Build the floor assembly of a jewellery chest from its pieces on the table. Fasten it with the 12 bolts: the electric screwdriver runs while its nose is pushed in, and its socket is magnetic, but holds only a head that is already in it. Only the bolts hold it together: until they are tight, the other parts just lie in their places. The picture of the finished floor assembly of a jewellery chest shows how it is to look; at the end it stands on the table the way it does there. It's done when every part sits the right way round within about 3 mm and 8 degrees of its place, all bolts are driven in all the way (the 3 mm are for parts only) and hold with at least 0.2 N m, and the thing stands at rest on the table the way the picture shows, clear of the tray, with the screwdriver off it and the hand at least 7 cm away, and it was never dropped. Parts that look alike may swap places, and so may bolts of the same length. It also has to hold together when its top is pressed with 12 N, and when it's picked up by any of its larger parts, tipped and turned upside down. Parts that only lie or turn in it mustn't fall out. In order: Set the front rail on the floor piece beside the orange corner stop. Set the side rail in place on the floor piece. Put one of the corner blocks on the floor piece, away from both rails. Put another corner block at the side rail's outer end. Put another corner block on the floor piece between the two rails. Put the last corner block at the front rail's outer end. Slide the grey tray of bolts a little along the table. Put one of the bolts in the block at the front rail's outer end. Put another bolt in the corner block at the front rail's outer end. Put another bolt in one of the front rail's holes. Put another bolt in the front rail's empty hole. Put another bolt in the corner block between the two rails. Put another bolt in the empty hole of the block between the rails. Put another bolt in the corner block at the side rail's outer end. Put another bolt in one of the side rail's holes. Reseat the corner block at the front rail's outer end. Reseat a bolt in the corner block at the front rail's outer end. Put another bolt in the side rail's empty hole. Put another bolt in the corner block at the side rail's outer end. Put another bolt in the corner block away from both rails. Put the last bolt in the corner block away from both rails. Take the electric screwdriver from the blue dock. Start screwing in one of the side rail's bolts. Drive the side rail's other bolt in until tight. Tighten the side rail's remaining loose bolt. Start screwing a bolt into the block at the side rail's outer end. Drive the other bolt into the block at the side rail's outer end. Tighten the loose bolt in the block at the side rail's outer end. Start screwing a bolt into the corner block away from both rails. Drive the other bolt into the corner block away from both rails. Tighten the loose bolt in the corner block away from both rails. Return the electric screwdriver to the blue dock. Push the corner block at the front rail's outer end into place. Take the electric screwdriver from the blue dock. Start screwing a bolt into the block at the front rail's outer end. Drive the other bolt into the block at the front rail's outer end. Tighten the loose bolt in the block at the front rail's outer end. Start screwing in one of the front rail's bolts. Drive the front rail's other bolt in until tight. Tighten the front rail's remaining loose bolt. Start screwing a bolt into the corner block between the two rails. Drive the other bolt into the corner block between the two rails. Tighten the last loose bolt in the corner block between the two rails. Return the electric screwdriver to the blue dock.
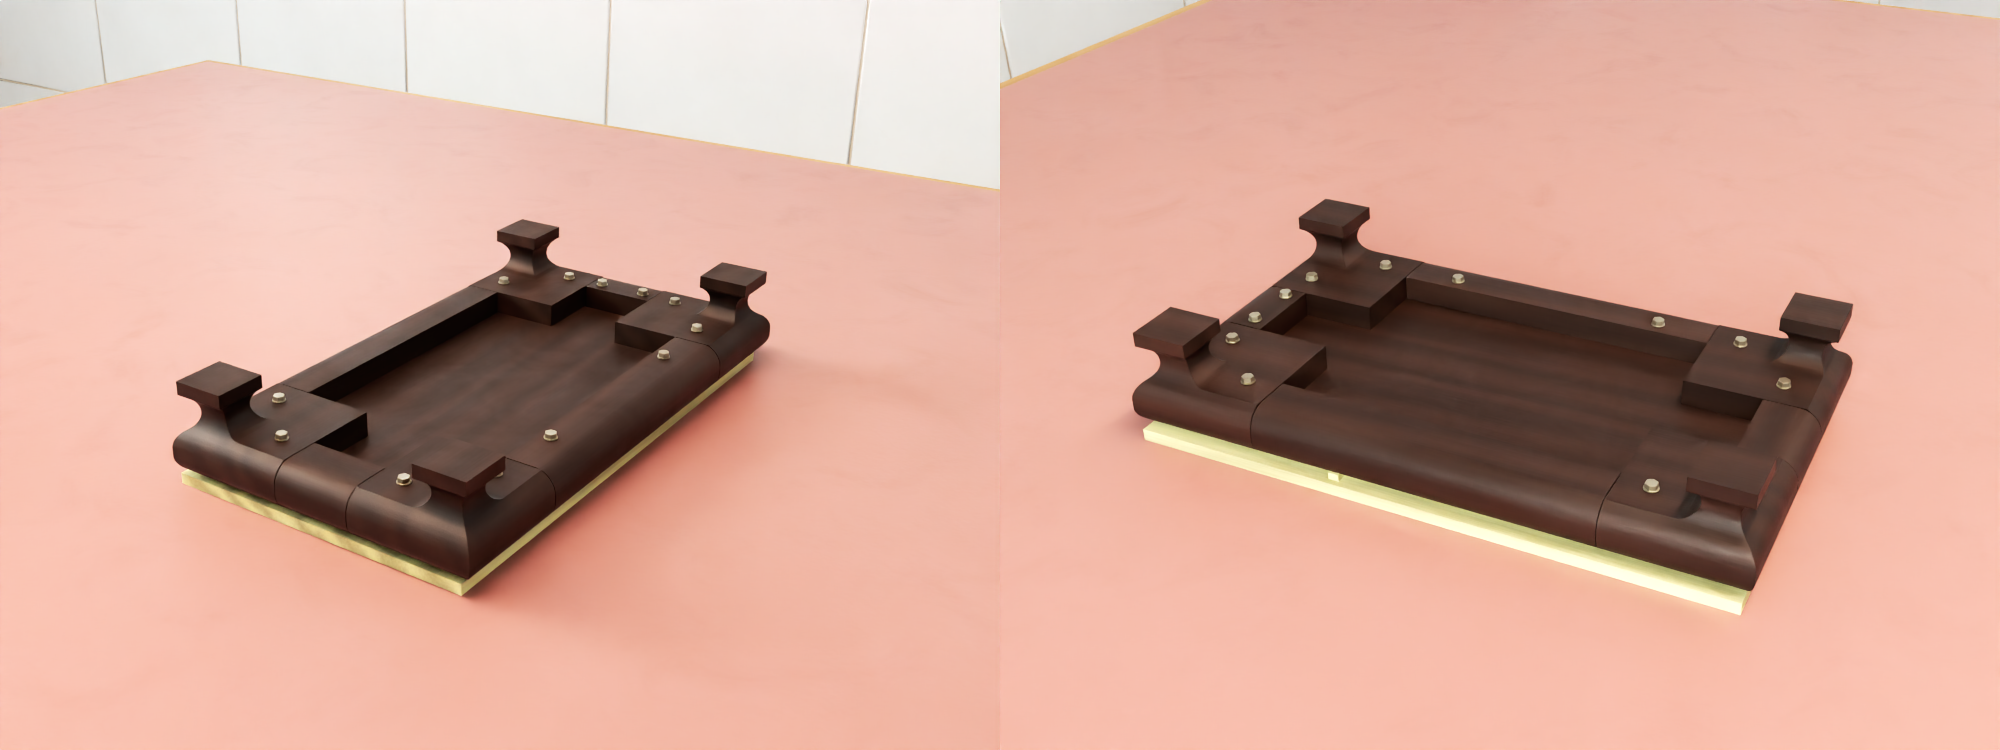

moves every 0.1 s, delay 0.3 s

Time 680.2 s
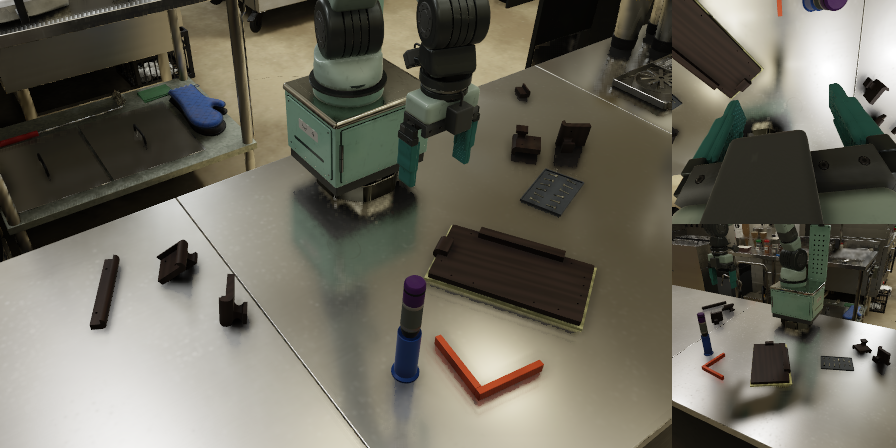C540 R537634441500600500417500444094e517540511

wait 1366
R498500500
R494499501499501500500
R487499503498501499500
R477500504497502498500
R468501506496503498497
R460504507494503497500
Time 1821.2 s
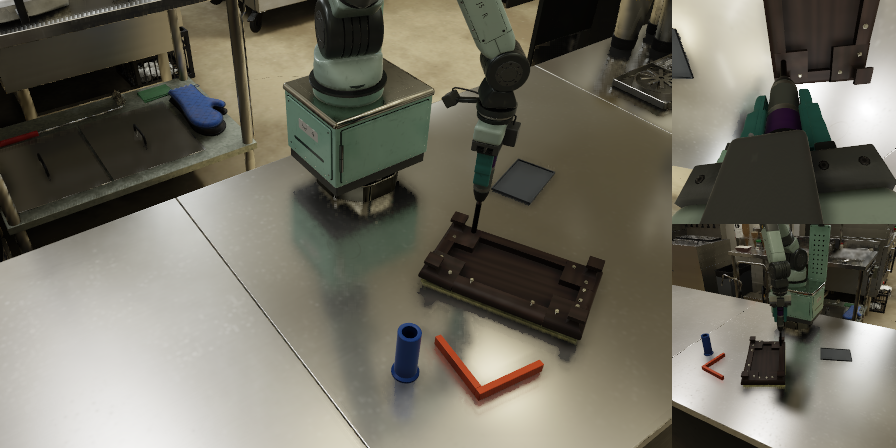C540 R570675492500600500459500409033e526548498

hold
hold
R500503500
R500504500
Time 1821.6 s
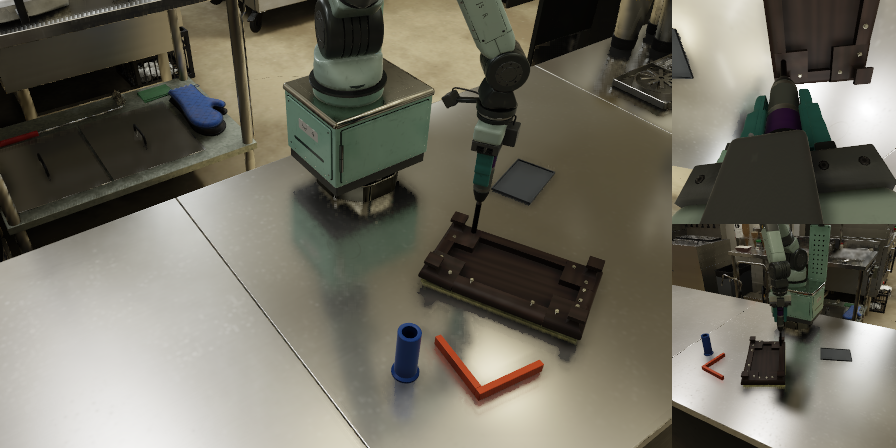C540 R570675492500600500459500409033e526548498

hold
R499504501
hold
hold
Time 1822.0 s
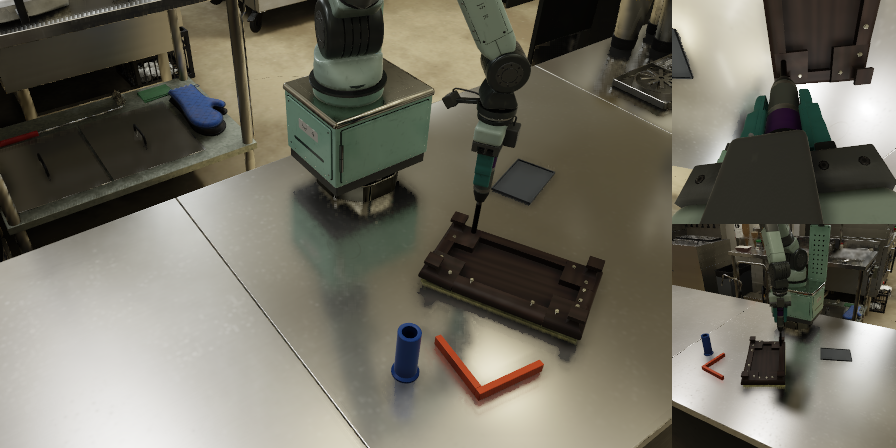C540 R570675492500600500459500409033e526549498

hold
R499503500
hold
R500503500
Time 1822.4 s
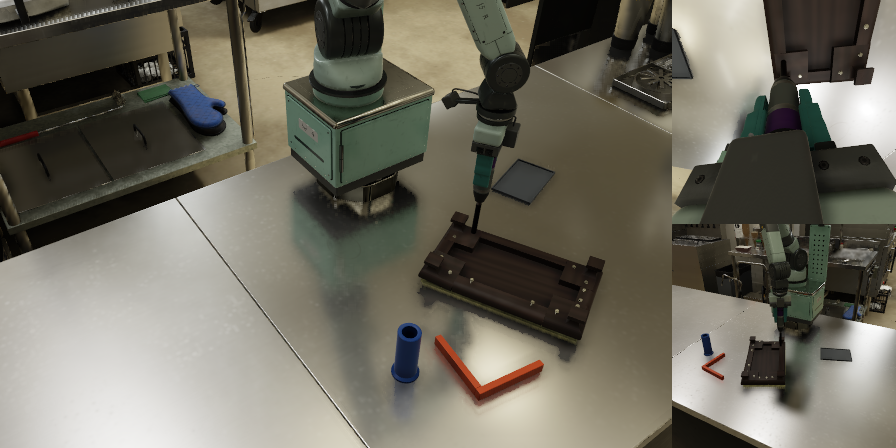C540 R570676492500600500459500409033e526549498

hold
hold
hold
hold
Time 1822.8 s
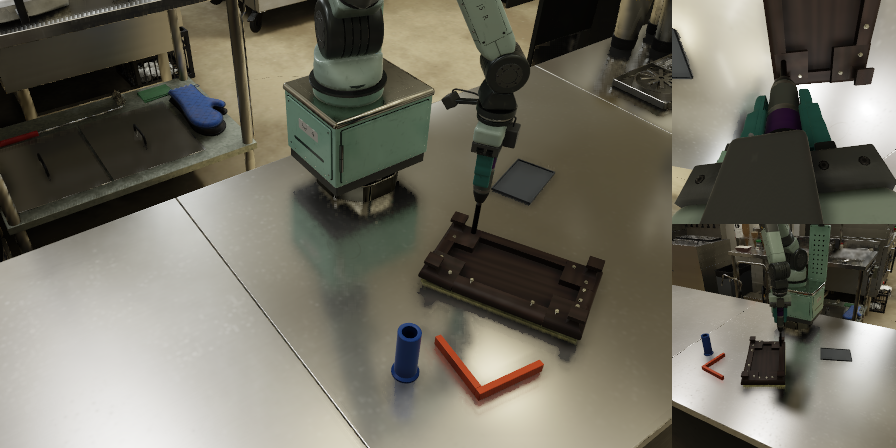C540 R570676492500600500459500409033e526549498

hold
hold
R499504501
hold
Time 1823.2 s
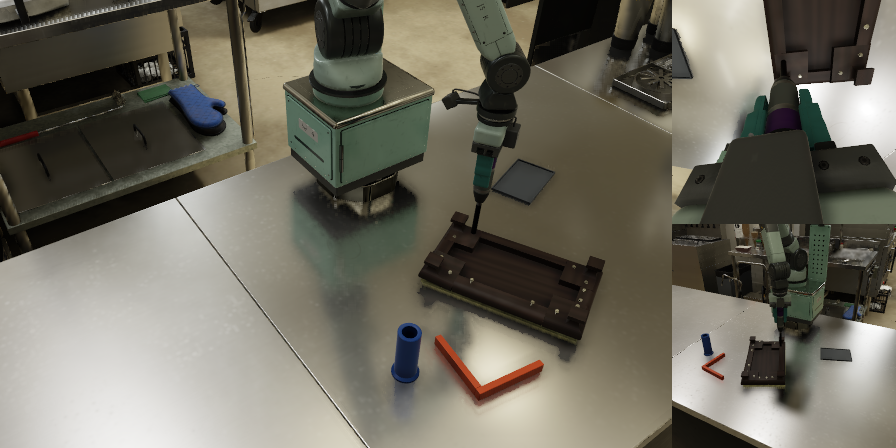C540 R570676492500600500459500409033e526549498

hold
R500504500
hold
hold
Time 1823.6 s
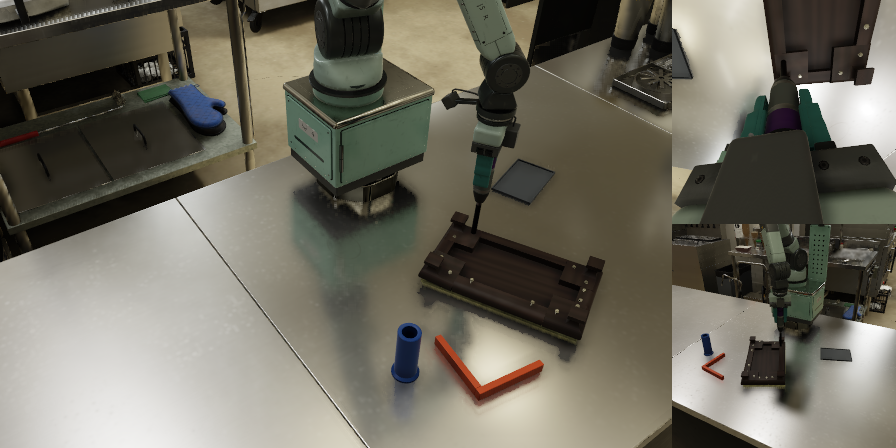C540 R570676492500600500459500409033e526549498

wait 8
R499502500500498500500
R499498500500496500500
R500491500500497500500
R500487500
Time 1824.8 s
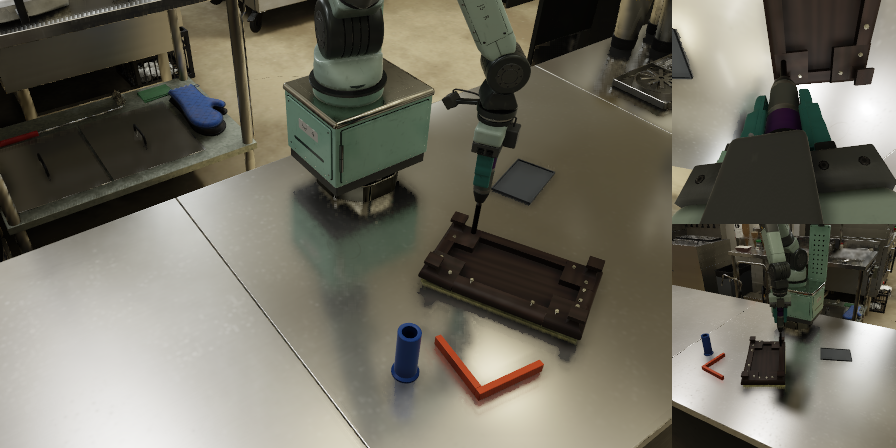C540 R570675492500600500461500408033e526549498

R500490500
hold
hold
hold
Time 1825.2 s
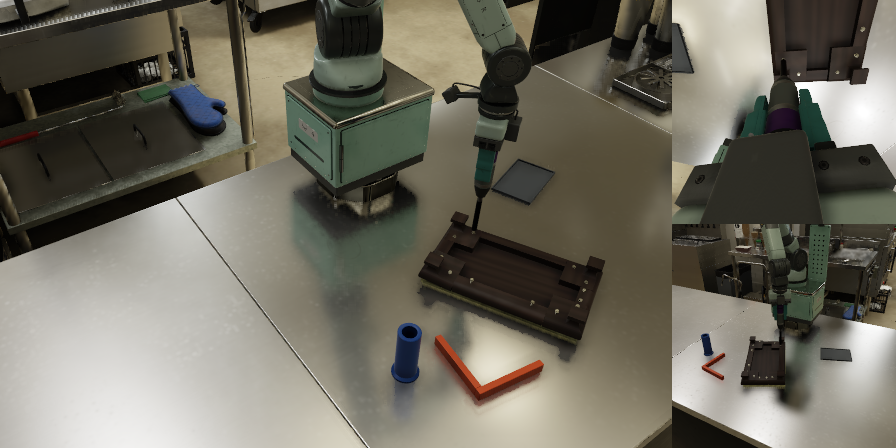C540 R570672492500600500463500407033e523547499

hold
R500498499
R498495496
R496491492
R491489484e482499496
R487489475501500500500
R484492470
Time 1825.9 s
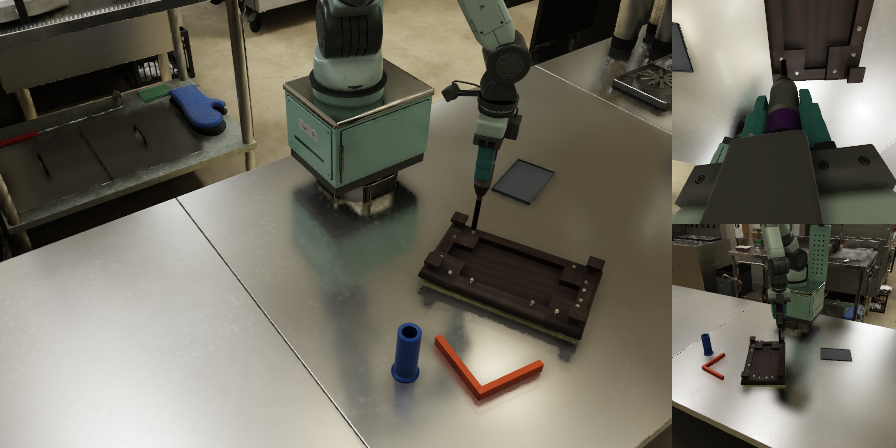C540 R569669489500600500463500407033e521546500

R483495469
R482498469
R483500469501500500500
R483501469
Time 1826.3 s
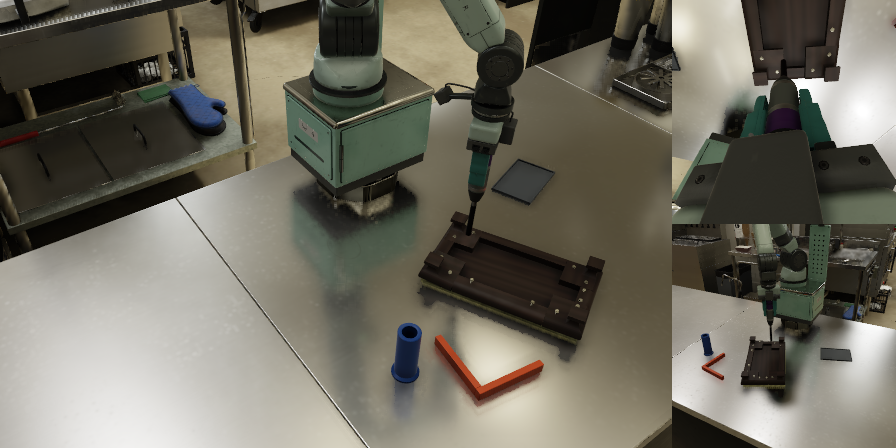C540 R563667478500600501463501407033e512547496

R485501472500500499500
R489501479
R493501487500500500500
R496501493
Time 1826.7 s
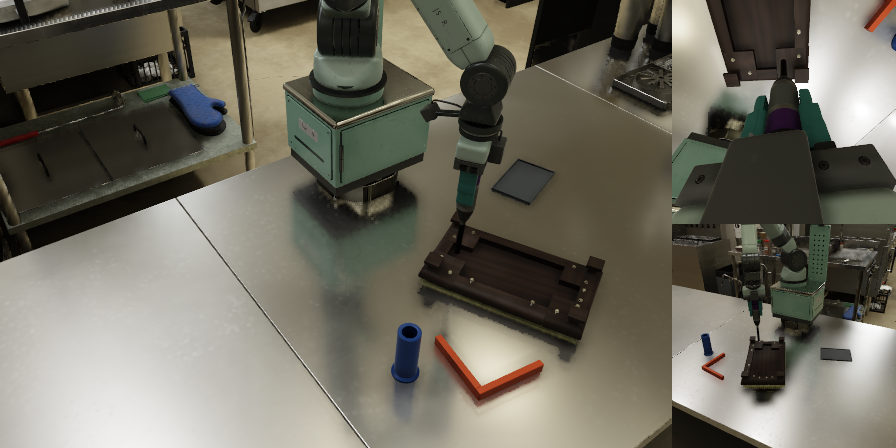C540 R555667463501600502463502407033e506551491

hold
R500499500
hold
hold
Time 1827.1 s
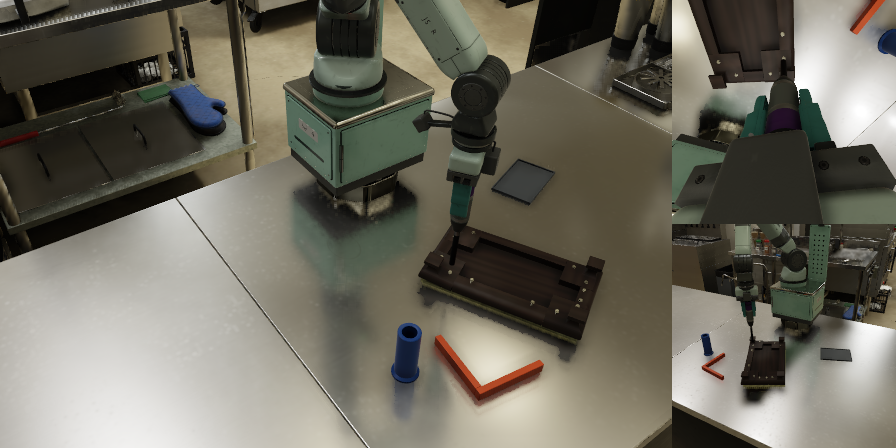C540 R554668461501600502463502407033e504552490

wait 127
R501499499501500500500
R502500497502500501500
R503501495503500502500
R504501493504500503500
R505502492505499503500
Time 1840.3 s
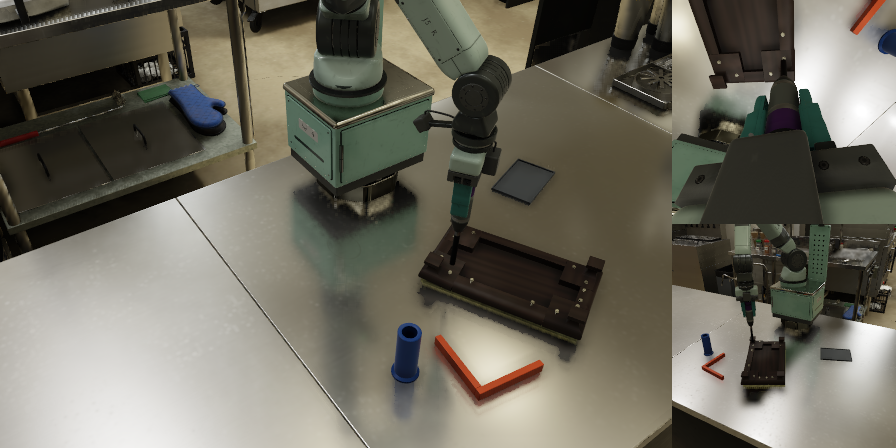C540 R555668460500600504463503407033e505553489

R505503492506499503500
R504502494505500502500
R502500496503500502500
R501500497
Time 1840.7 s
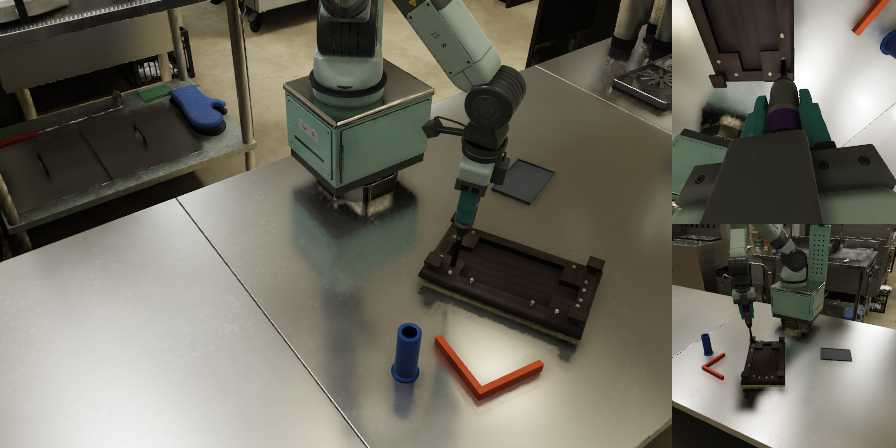C540 R557669457495599511463509407033e506558483

hold
R500499500
hold
hold
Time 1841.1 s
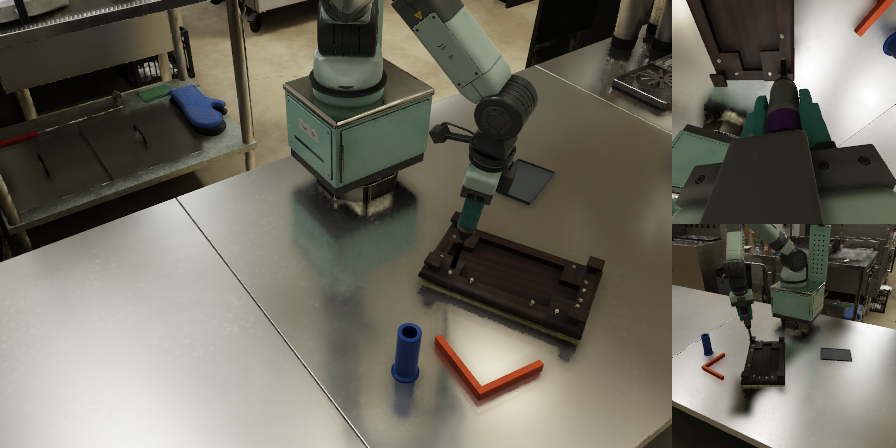C540 R557669456493599514463510408033e507560481

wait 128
R500500500500502500500
R499502501500504501500
R499504501500507501500
R499505501499510501500
R499505501499509501500
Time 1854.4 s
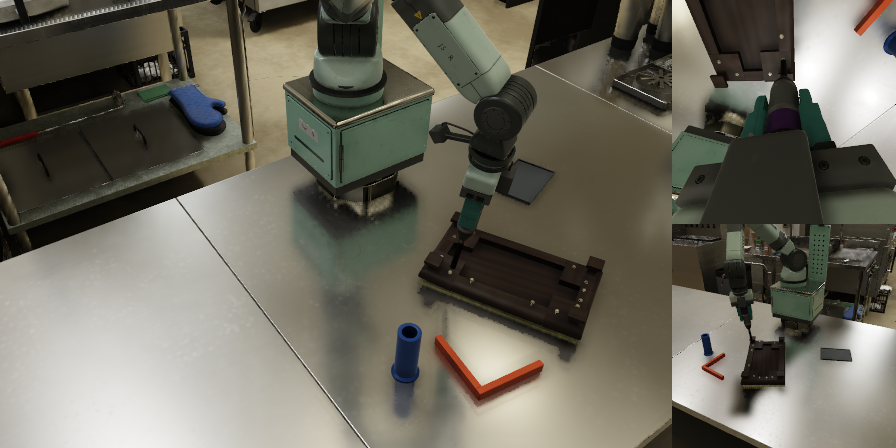C540 R557670456493599514460510409033e508560481

R499503501500506501500
R500502500
R500501500500499500500
R500500500500498500500
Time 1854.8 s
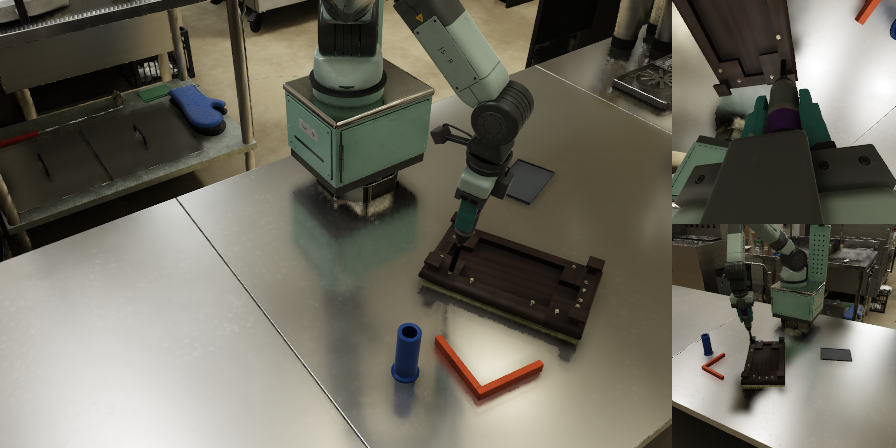C540 R557672456494599514449509414033e509560481

R500500500500497500500
R500500500500497500500
R500500501500496499500
R500500501500495499500
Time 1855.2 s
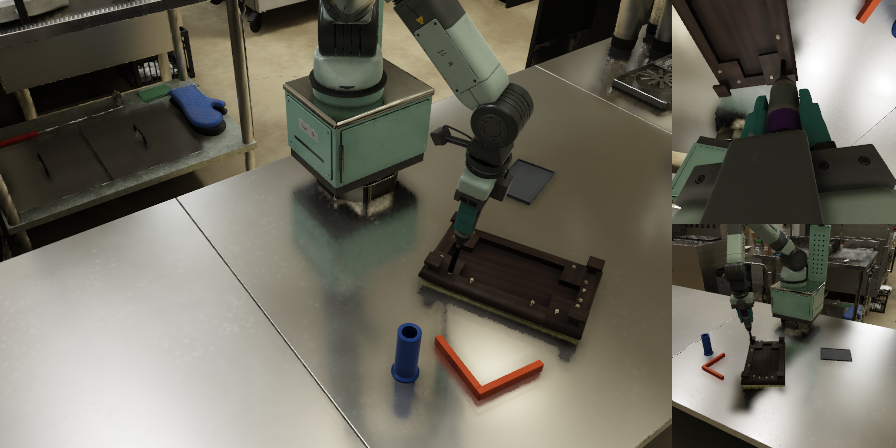C540 R557673456493599514451509413033e509560480

R500501500501494499500
R500500500501494499500
R499501500500495499500
R500501500500497499500e496503497
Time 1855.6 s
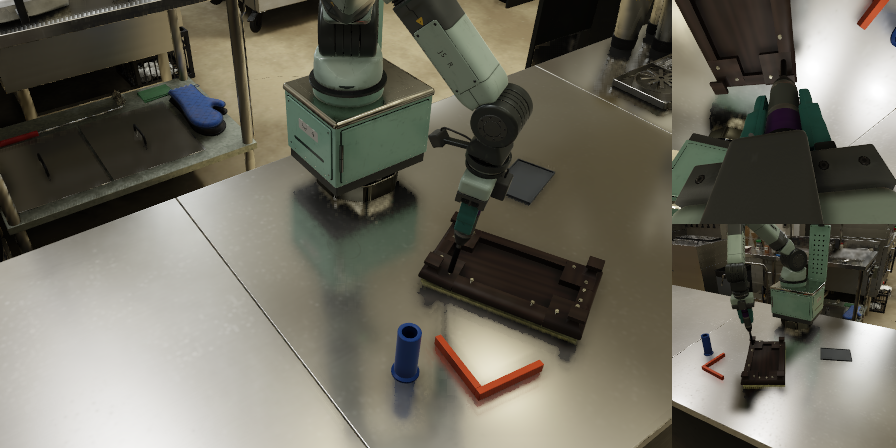C540 R557673456493599514459510409033e509561480

R500501500500499500500
hold
hold
hold
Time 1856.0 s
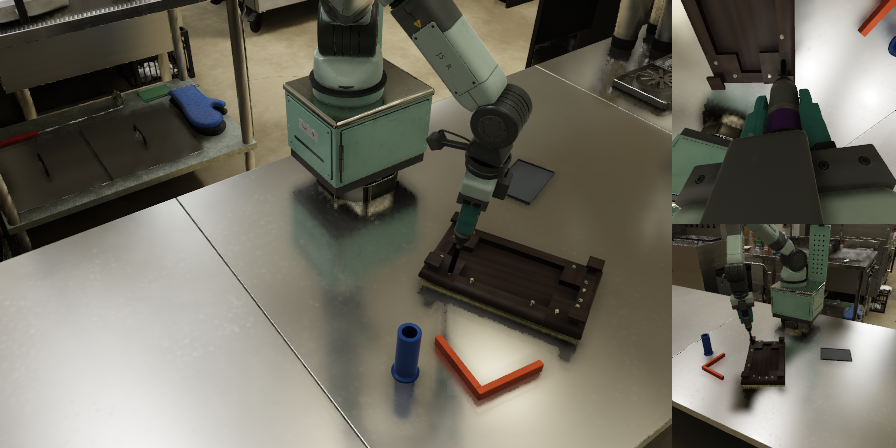C540 R557673457493599514463510408033e507562479

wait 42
R500501500500499500500
R500501500500495499500
R500501500501491499500
R500501500501489498500
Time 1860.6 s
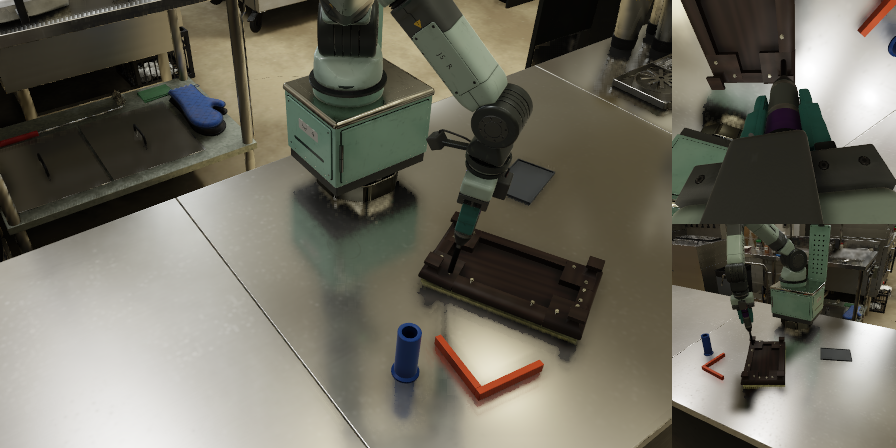C540 R557673457493599514463510408033e507562479

R499501500501488498500
R500499500500488498500
R500500500500489499500
R500500500501489499500
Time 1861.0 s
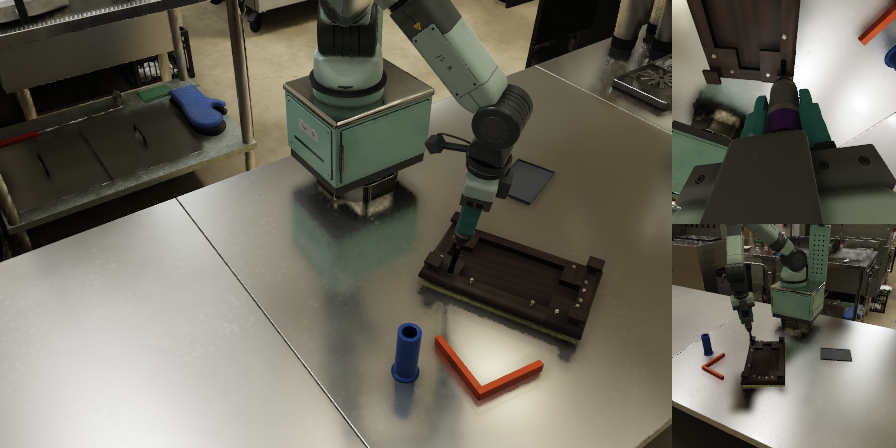C540 R556674457494599514476512404033e506563478

R500500500501489498500
R500500500500489498500
R500500500500488498500
R500499499501488498500
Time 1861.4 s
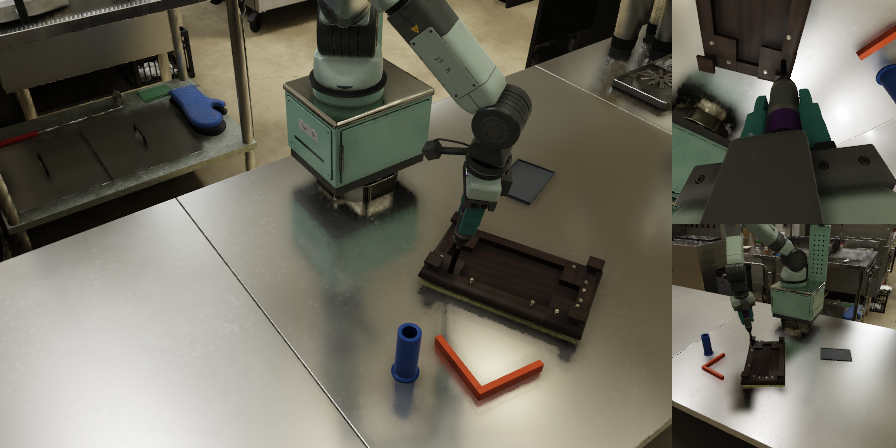C540 R556674457494599514493513401033e505564477

R500499499501489499500
R500499500500489499500
R500499500500489498500
R500499500500489498500e494505497
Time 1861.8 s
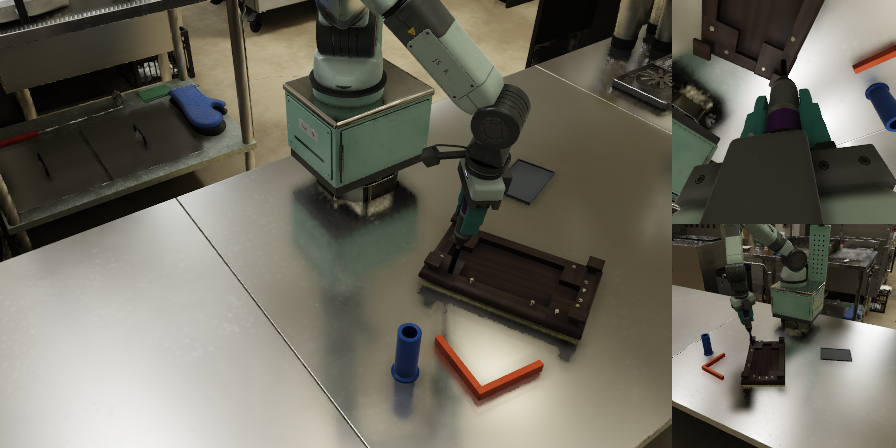C540 R557674456493599514513515402033e503565476

R500499500500489499500
R500499499500489498500
R500499499501489498500
R501499500500489498500
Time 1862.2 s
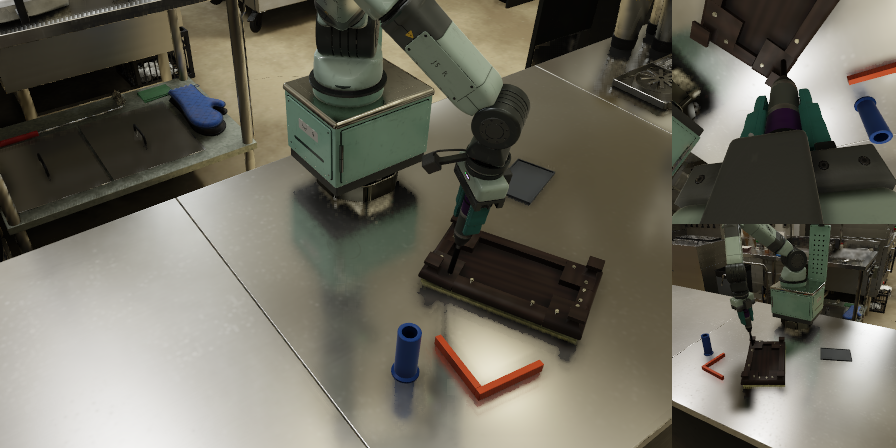C540 R556674457494599514528515405033e501566475

R501499500500489498500
R501500500500488498500
R500499500500488498500
R500499500500489498500
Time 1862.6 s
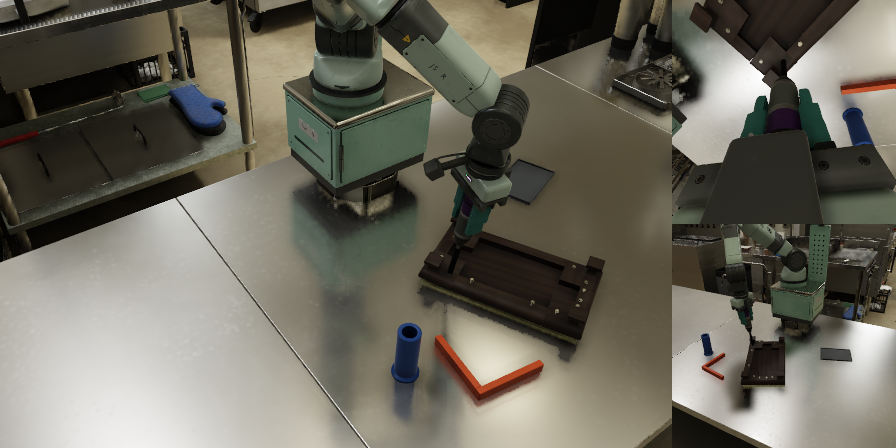C540 R556674457494599513544515411033e500568474

R500499499501489498500
R500499499501489498500
R500499500500489498500
R501499500500489498500
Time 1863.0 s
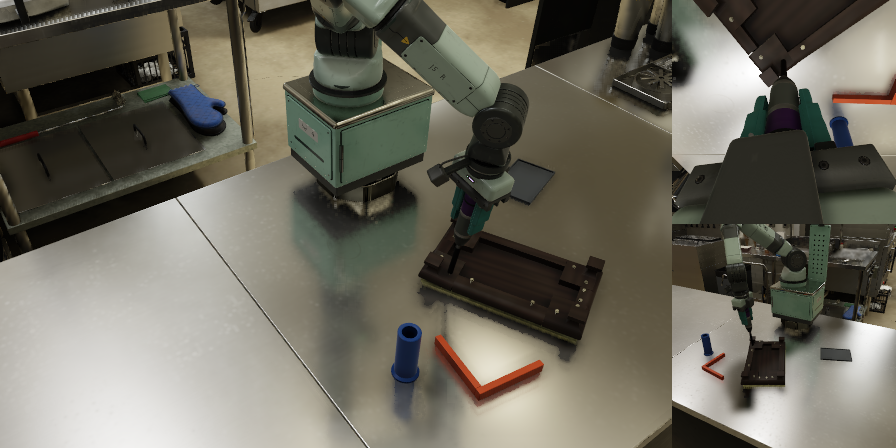C540 R556674457494599513559515421033e498569473

R501500499500489498500
R501500499500489498500
R500500500500490498500
R500500500500494498500
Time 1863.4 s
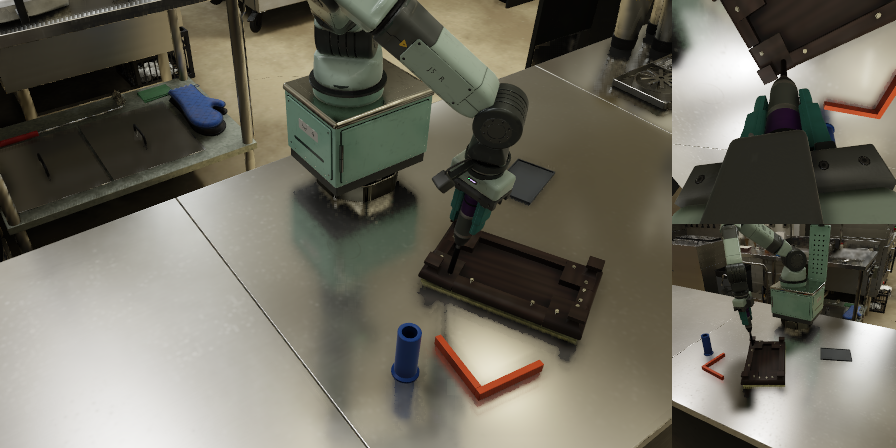C540 R556674457494599514572514432033e497570473

hold
hold
hold
hold
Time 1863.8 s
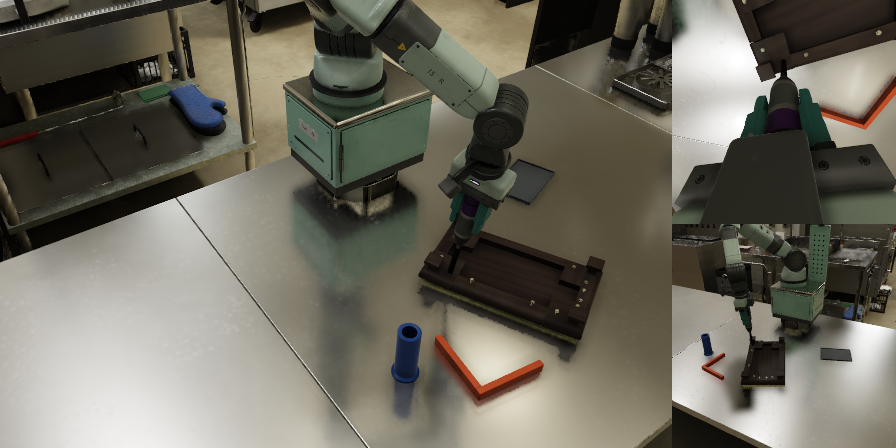C540 R556674457494599514580513441033e496571472

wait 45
R501500500500498499500
R501500500500492498500e495506497
R500500500500486497500
R500500499501483496500
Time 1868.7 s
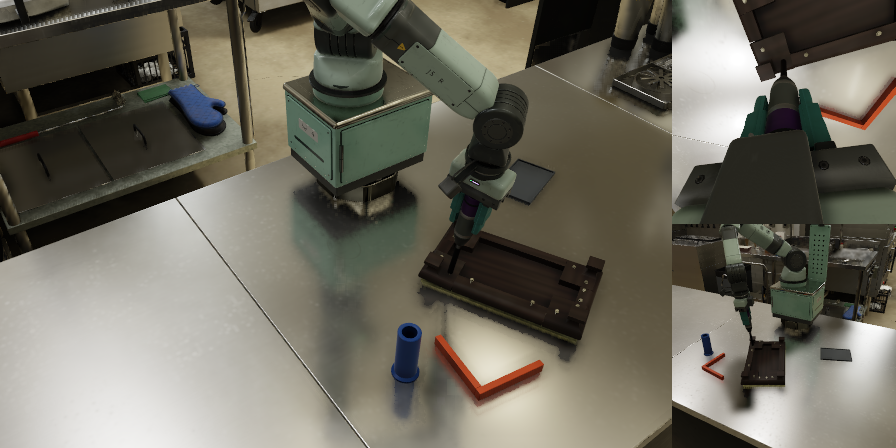C540 R556674457494599514580513442033e496571472

R500500499501482497500
R501500500500483497500
R501500500501483497500
R501500499501483497500
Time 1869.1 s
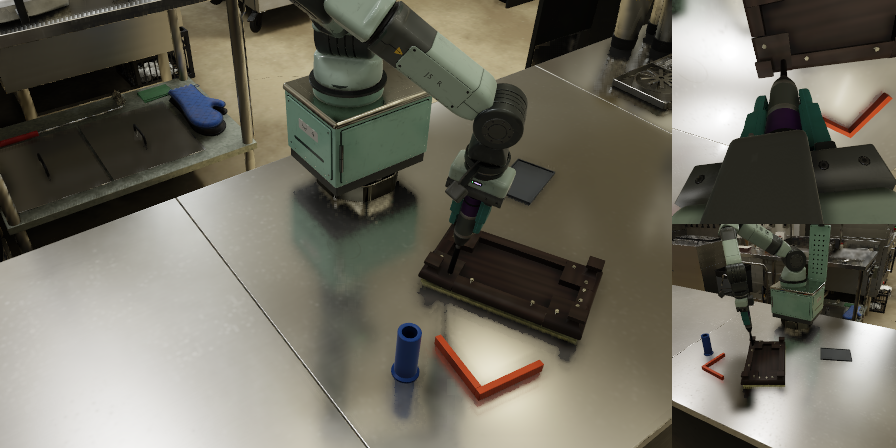C540 R556674457494599514592511463033e494574471

R500500500501482496500
R500499500501483496500
R501499500501483497500
R501500500501483497500e494509496
